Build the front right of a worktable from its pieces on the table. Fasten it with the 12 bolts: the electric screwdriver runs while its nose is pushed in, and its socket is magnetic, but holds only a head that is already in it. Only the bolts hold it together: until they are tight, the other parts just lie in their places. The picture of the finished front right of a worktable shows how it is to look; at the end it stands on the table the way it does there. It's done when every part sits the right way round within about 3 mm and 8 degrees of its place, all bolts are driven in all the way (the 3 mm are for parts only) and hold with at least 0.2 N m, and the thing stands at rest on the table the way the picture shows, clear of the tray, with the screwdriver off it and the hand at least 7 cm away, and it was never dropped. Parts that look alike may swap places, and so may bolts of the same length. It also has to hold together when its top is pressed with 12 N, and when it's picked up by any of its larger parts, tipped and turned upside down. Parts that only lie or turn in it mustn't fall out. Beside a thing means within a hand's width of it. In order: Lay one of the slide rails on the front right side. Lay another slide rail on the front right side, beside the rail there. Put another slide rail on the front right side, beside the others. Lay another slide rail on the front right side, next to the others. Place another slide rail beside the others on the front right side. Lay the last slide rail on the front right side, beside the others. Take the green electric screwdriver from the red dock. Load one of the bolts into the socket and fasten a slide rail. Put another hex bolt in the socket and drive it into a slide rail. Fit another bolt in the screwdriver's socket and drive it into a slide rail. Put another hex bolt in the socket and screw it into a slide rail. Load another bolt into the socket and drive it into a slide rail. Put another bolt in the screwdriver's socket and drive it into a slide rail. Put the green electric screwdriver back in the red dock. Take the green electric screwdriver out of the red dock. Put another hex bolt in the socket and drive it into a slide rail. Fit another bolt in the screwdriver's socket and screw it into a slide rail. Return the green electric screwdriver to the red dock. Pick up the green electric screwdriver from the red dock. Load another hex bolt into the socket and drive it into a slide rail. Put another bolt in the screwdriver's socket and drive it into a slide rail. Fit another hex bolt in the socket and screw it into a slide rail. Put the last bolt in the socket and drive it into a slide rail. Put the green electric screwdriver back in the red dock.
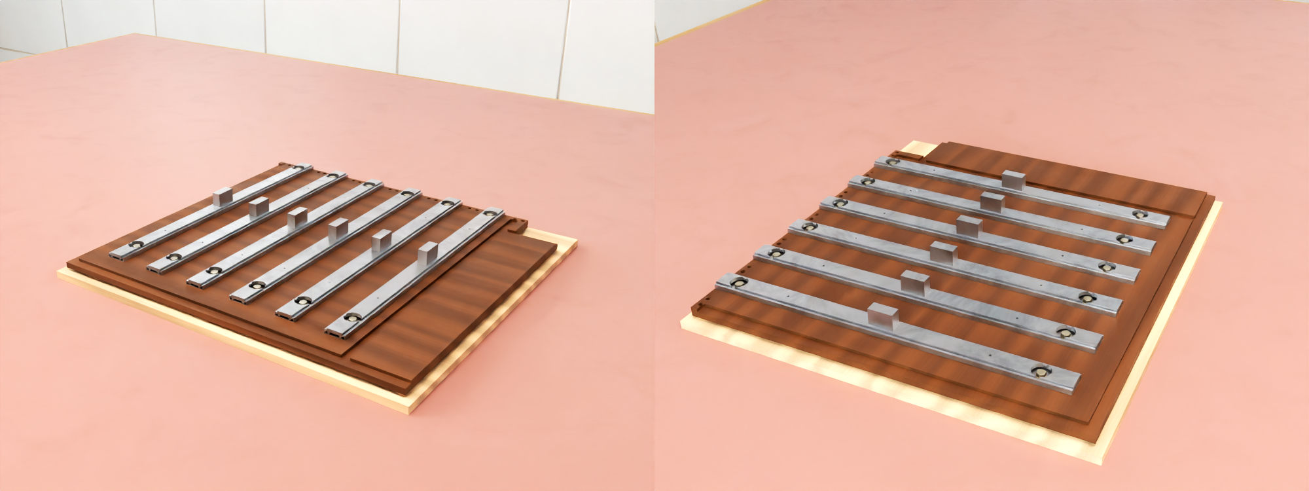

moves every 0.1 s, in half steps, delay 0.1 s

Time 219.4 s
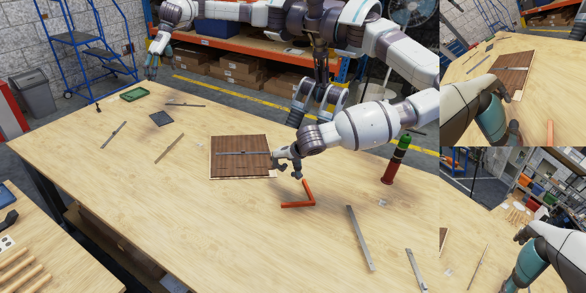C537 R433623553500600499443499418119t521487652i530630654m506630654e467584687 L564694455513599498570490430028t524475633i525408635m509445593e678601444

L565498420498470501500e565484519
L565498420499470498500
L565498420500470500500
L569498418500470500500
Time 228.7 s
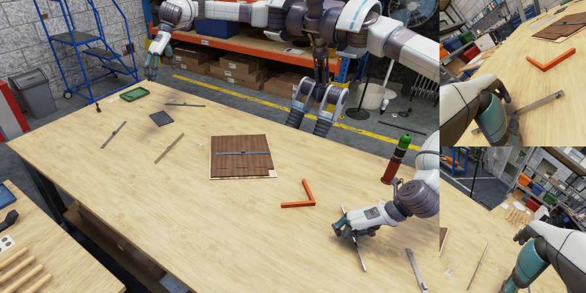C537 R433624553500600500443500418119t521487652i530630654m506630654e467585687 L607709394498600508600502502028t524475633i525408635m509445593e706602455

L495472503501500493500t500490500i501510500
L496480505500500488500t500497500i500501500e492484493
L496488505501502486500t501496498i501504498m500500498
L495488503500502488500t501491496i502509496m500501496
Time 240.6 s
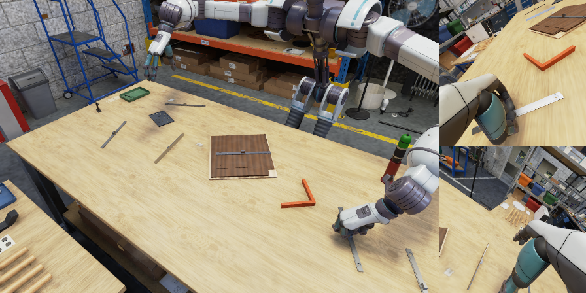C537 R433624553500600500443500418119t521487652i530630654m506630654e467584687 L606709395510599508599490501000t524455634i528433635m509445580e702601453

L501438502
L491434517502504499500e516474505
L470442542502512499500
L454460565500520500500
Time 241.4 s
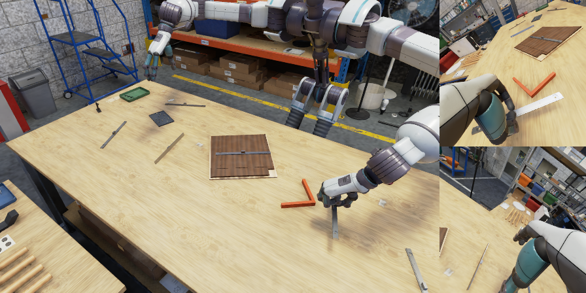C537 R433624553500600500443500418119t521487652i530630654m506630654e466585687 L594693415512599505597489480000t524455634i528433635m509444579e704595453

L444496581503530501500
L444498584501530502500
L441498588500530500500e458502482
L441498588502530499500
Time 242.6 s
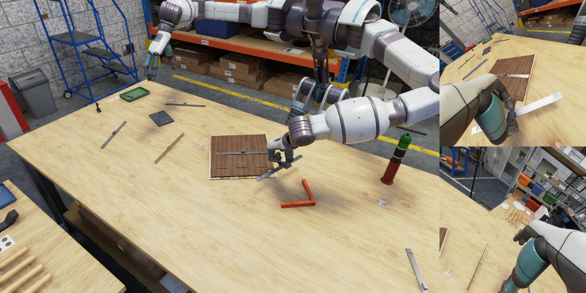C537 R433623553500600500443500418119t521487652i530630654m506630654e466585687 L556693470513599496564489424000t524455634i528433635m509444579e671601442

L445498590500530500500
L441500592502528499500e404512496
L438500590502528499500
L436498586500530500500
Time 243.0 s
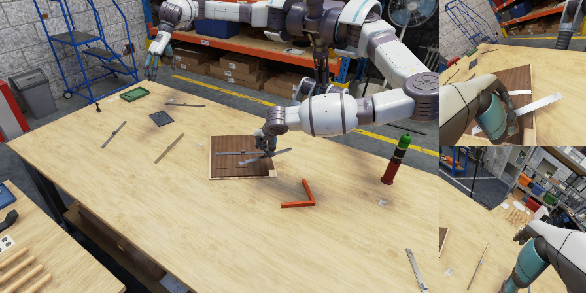C537 R433623553500600500443500418119t521487652i530630654m506630654e466585687 L544692489512599494546489412000t524455634i528433635m509444579e652603440

L439500584501530502500e396514510
L440500586501530502500
L440502590500530500500e391512522
L446508587500526500500
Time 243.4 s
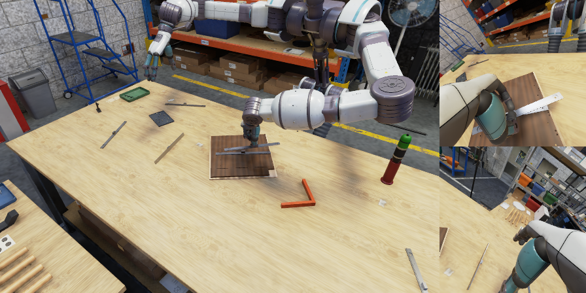C537 R433624553500600500443500418119t521487652i530630654m506630654e466585687 L531693508510599492524490404000t524455634i528433635m509444579e630606442

L455518571501522502500
L472530545501514502500e444520522
L487534518500506500500
L498526501
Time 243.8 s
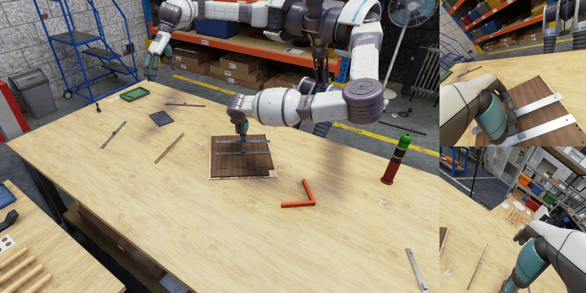C537 R432624553500600500443500418119t521487652i530630654m506630655e467585687 L522697521509599490511489401000t524455634i528433635m509444579e611610448

hold
hold
hold
hold
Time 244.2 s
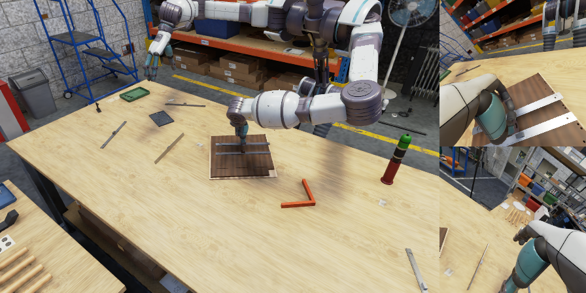C537 R433623553500600500443500418119t521487652i530630654m506630654e467585687 L522700520509599490511490401000t524455634i528433635m509444579e610612449

hold
L500500500
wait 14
Lt502493496
hold
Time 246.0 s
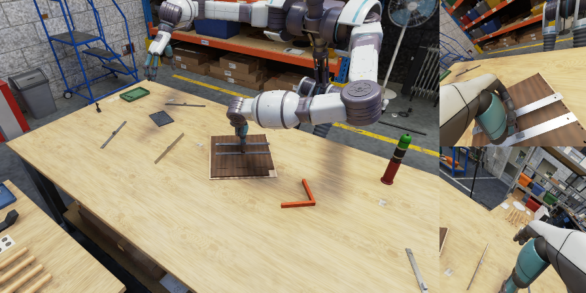C537 R433624553500600500443500418119t521487652i530630654m506630655e467585687 L522700520509599491511490401000t524455634i528433635m509444579e610612449

hold
hold
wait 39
L500506500
L497514499
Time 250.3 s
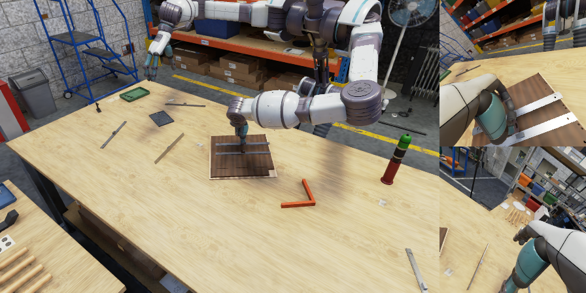C537 R433624553500600500443500418119t521487652i530630654m506630654e467585687 L522700520509599491511490401000t524455634i528433635m509444579e610612449

L497520499500498500500
L499516498
L501514497
L499512498
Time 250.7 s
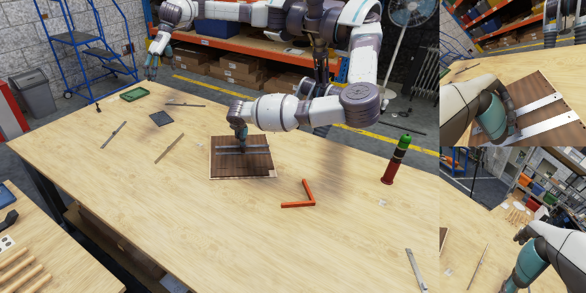C537 R433624553500600500443500418119t521487652i530630654m506630654e467585687 L522704520509599491512490401000t524455634i528433635m509444579e610614449

L500508500
hold
L500500500
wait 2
Lt502492496
L500500500t501494497i500504498
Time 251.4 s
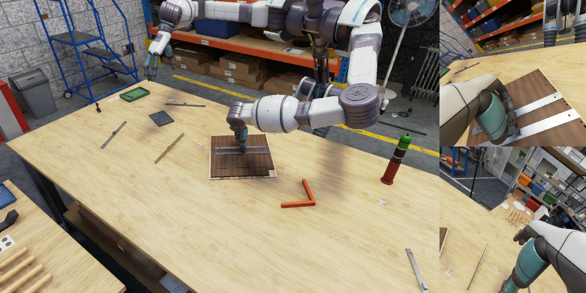C537 R433624553500600500443500418119t521487652i530630654m506630654e467585687 L522705520509599491512490401000t524455634i528433635m509444579e610615450

Lt500498499i500502499
Lt500501500i500499500
hold
Lt500502500
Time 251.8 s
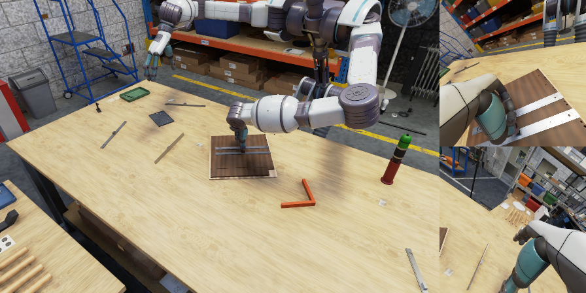C537 R433624553500600500443500418119t521487652i530630654m506630654e467585687 L522705520509599491512490401000t524456634i528433635m509444579e610615450

Lt500503500i499495500m500501505
Lt500505499i499492500m500502509
Lm500502509
Lt500501499m500500507
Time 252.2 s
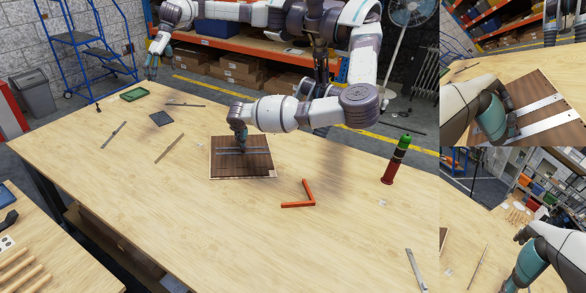C537 R433624553500600500443500418119t521487652i530630654m506630654e467585687 L522705520509599491512490401003t524459633i527426635m509446585e610615450

Lm500500505
Lt500499500m500499504
hold
hold
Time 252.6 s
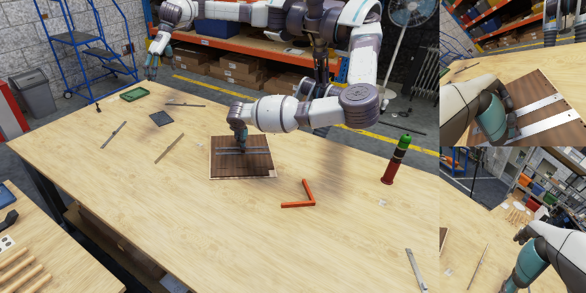C537 R433624553500600500443500418119t521487652i530630654m506630655e467585687 L522705520509599491512490401005t524460633i527424635m509445592e610615450

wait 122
L502486499
L504468500500498500500t500501500i499498500e505478493
L510452490500490500500t500504500i499496500
L518446474500478500500
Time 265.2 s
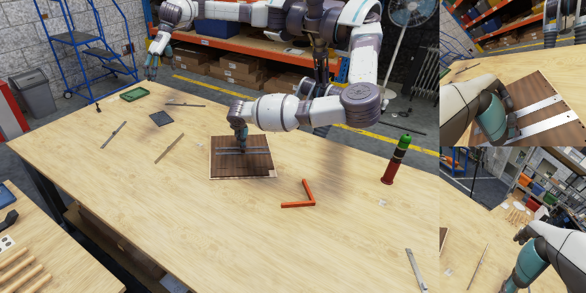C537 R433624553500600500443500418119t521487652i530630654m506630654e467585687 L522702520509599491512490401005t524460633i527424635m509445592e611613449

L535462448500462500500e584470469
L552486425502446499500
L562500413502438499500e631482473
L563502415500438500500
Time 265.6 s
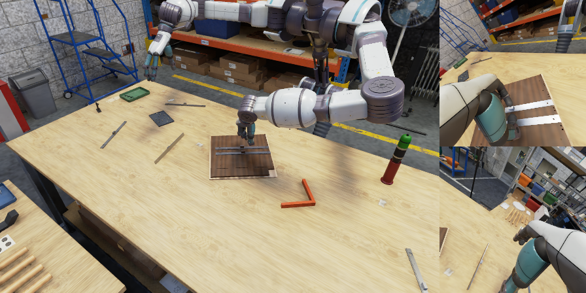C537 R432624553500600499443500418119t521487652i530630654m506630654e467585687 L529694510512599493538489408010t524463633i526420635m509445592e627607443

L558500420501438502500e625478490
L556502421500438500500
L557502418500438500500
L560504419500438500500
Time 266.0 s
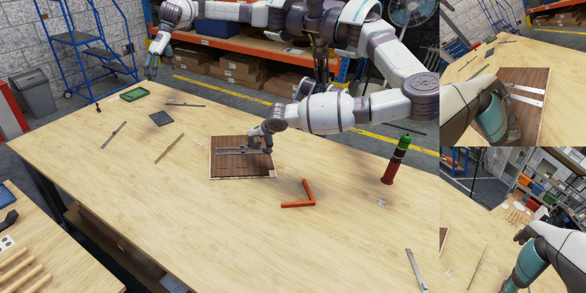C537 R433623553500600499443499418119t521487652i530630654m506630654e467585687 L542695492513599499576489435010t524463633i526420635m509445592e654603440

L561504416498438501500e609484515
L562500413498438501500
R500500500 L560498414498438501500
L560500414500438500500
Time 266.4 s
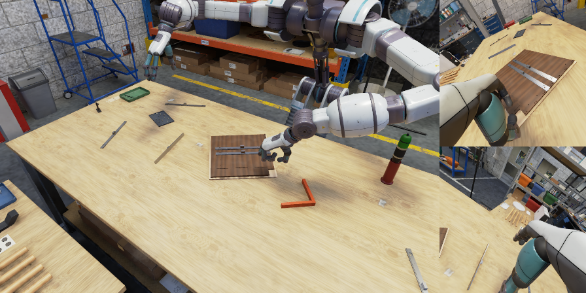C537 R433623553500600500443499418119t521487652i530630654m506630654e467584687 L555695474512599505597489477010t524463633i526420635m509445592e678600444

L558498415500438500500e578488525
L559498417497438499500
L560500419497438499500
L559498417497438499500
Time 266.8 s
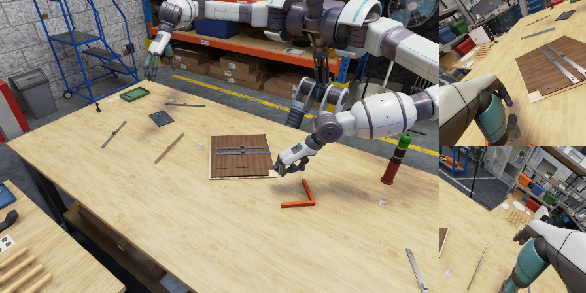C537 R433624553500600500443500418119t521487652i530630654m506630654e467585687 L568695456509599511597489523010t524463633i526420635m509445592e696598449

L561502416499438498500
L560502414499438498500
L561502416497438499500e533490518
L562500418497438499500
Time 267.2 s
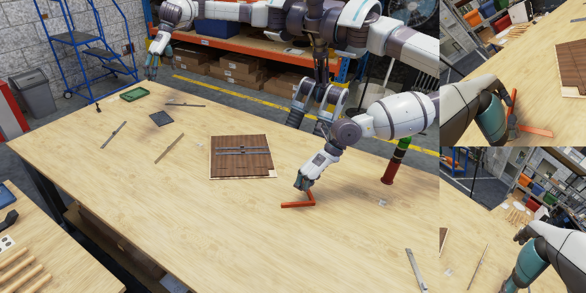C537 R433623553500600500443499418119t521487652i530630654m506630654e467585687 L580695438503599514576489564010t524463633i526420635m509445592e707597455

L560498419497438499500
L562500422499438498500
L560496423499438498500
L559494421499438498500
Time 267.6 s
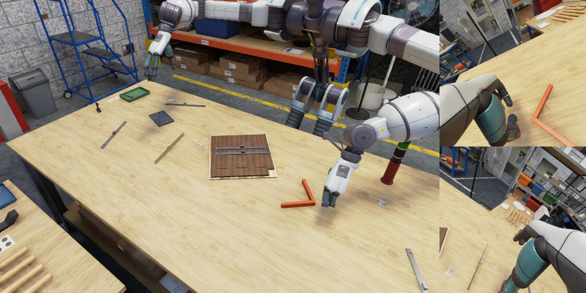C537 R433624553500600500443500418119t521487652i530630654m506630654e467584687 L593694421496599514540489591010t524463633i526420635m509445592e713595458

L559498421499436498500
L560502423499436498500e489498492
L559504421500438496500
L556502419500438496500
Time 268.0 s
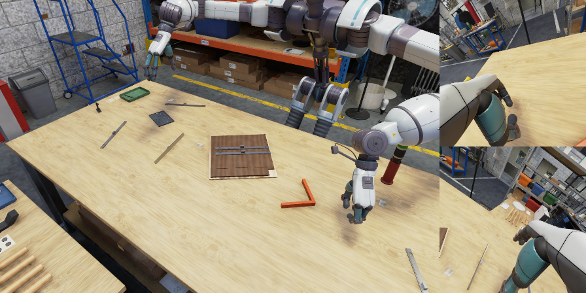C537 R433624553500600500443499418119t521487652i530630654m506630654e467584687 L606694404490599511494489599010t524463633i526420635m509445592e713595458

L554500420501438497500
L555502421499438498500
L555500421498438497500
L556500421500438496500e458506478
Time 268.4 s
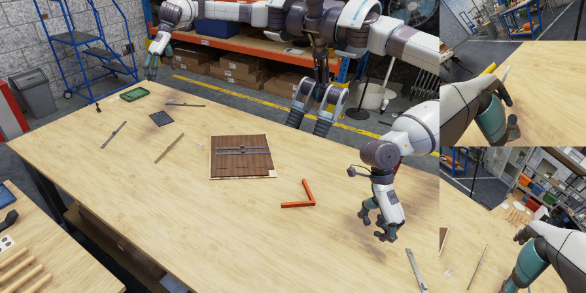C537 R433624553500600500443499418119t521487652i530630654m506630654e467585687 L619694386486599506450488586010t524463633i526420635m509445592e709596456

L554502420501436497500
L554502420501436497500
L555504421501438497500
L554500420501438497500e437514473
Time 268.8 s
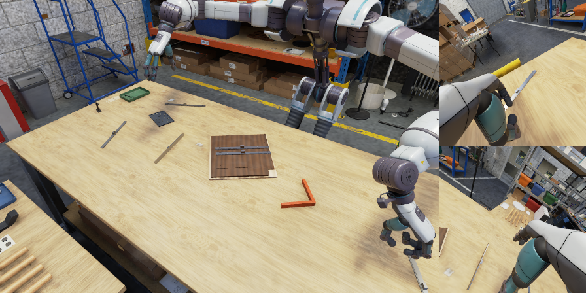C537 R433624553500600500443500418119t521487652i530630654m506630654e467584687 L631694369486599500416488554010t524463633i526420635m509445592e701598452

L548510425501444497500
L538522437499454498500
L523532462499470498500
L508538486
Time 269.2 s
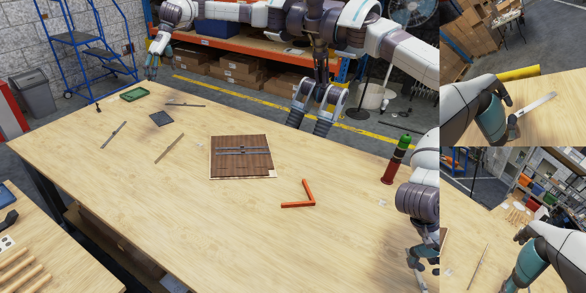C537 R433623553500600500443499418119t521487652i530630654m506630655e466585687 L642696353487599494402488516010t524463633i526420635m509445592e688602447

L500528500
L499512503
hold
hold
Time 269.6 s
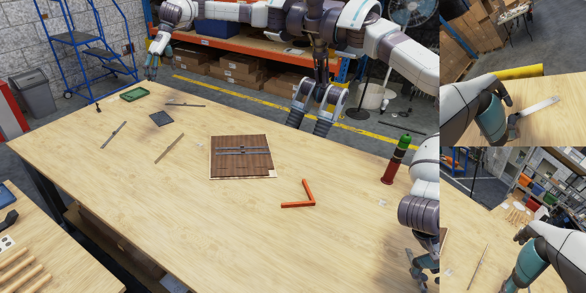C537 R433624553500600500443500418119t521487652i530630654m506630654e466585687 L644702351488599494401489510010t524463633i526420635m509445592e685605446

hold
hold
hold
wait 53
L502504499
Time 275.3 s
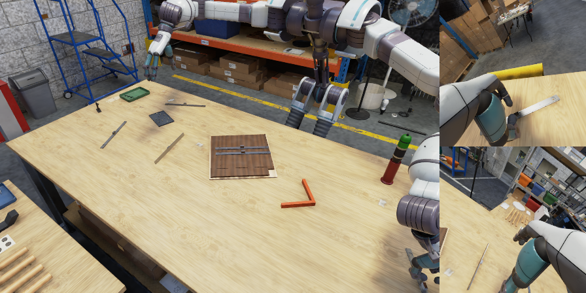C537 R433624553500600500443500418119t521487652i530630654m506630654e466585687 L644702351488599494401489511010t524463633i526420635m509445592e684605446

L504516500500498500500
L506526499
L505530497
L503528498
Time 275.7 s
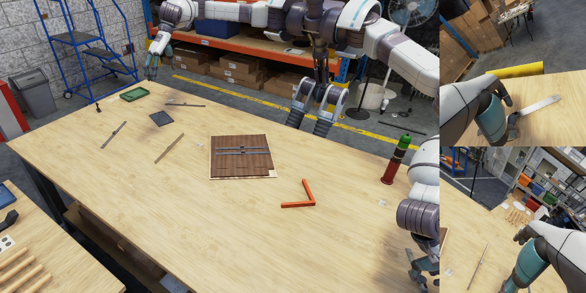C537 R433624553500600500443500418119t521487652i530630654m506630654e466585687 L644705351488599494401489510010t524463633i526420635m509445592e684607446

L503524498
L502516499
L500508500
Le496494497
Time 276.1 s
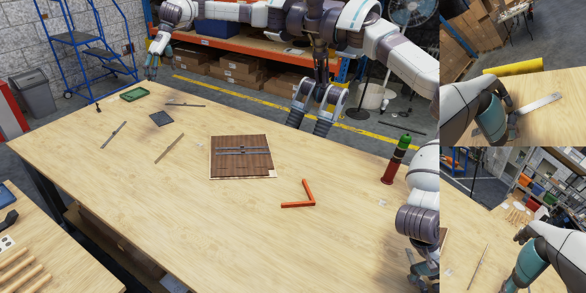C537 R433624553500600500443500418119t521487652i530630654m506630655e466585687 L645710350488599494401489510010t524463633i526420635m509445592e682609446

L500500500
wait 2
Lt500499500i500501500
Lt500495500i500504500
Li500505500
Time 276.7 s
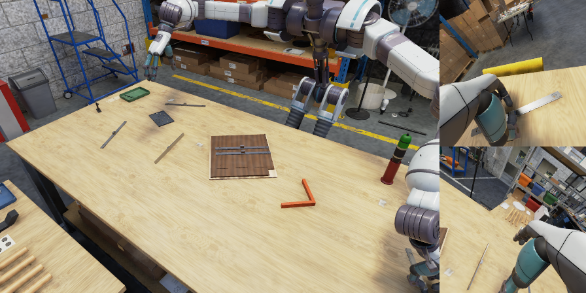C537 R433624553500600500443500418119t521487652i530630654m506630654e466585687 L645710350488599493401489510010t524463633i526420635m509445592e682608446

Li501505500
Lt500498500i501505500
Lt500498500i501505500
Lt500498500i500505500
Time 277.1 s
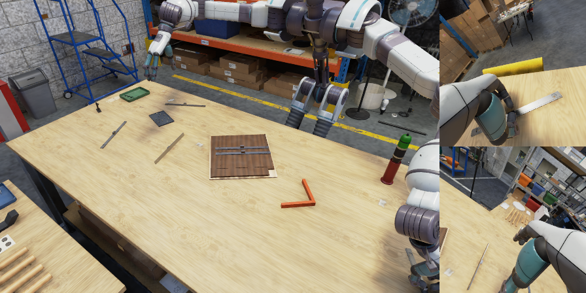C537 R433624553500600500443500418119t521487652i530630654m506630654e466585687 L645710350488599493401489510003t524459633i527426635m509445592e682608446

Lt500497500i500505500
Lt500496500i500505500
Lt500496500
Lt500500499i500500499
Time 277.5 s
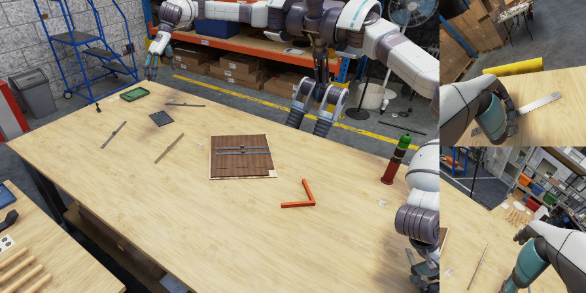C537 R433624553500600500443500418119t521487652i530630654m506630655e466585687 L645710350488599493401489510000t524456633i527432636m509445592e682608446

Lt501498498i501502498m500501498
Lt501495497i501505497m500501496
Lt501494497i501506497
Lt501493497m500500496
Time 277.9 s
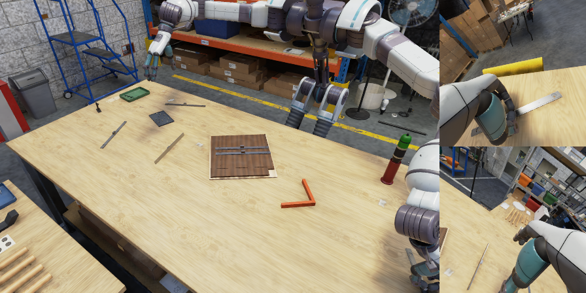C537 R433624553500600500443500418119t521487652i530630654m506630654e466585687 L645710350488599493401489510000t524456633i528433635m509446591e682608446

Li501506497m500500496
Lm500500496
Lm500500496
Lm500500496
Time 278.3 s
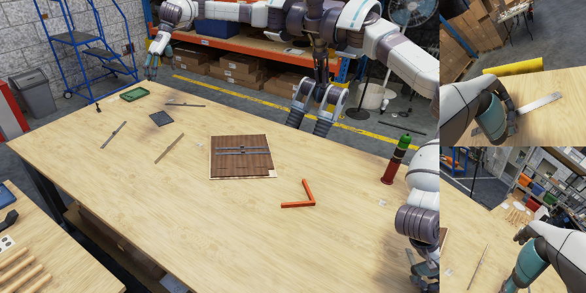C537 R433624553500600500443500418119t521487652i530630654m506630654e466585687 L645710350488599493401489510000t524456633i528433635m509446585e682608446

Lm500500496
Lm500500497
Lm500499497
hold
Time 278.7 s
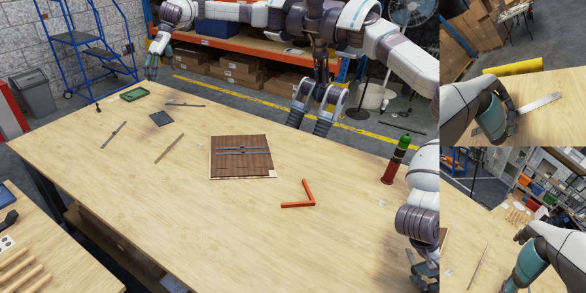C537 R433624553500600500443500418119t521487652i530630654m506630655e466585687 L645710350488599493401489510000t524456633i528433635m509446581e682608446

Lm500498499
L500488500
L499470503
L497450502
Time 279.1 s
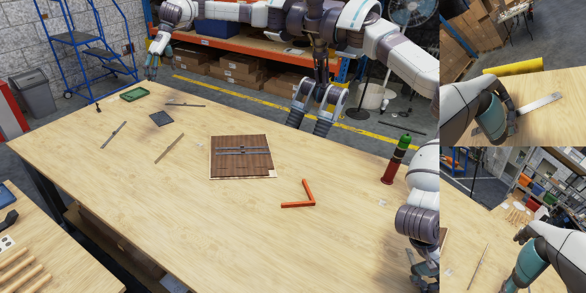C537 R433624553500600500443500418119t521487652i530630654m506630654e466585687 L645709351488599494401489510000t524456633i528433635m509444579e682608446

L495436503500504500500
L489436513500512500500
L479452528502522499500
L471470539502532499500
